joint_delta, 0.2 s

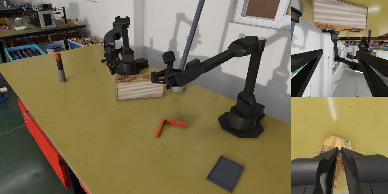R joints 41 20 74 1 92 -128, 388 -178 170, -7 -5 -100, -18 -98 6, 6. L joints 28 5 110 79 74 -113, 315 114 238, -29 -91 -28, 95 -31 2, 66. Camera 1002 781 664, -58 -64 -50, -74 67 1

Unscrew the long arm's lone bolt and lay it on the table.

R479508506498515625494
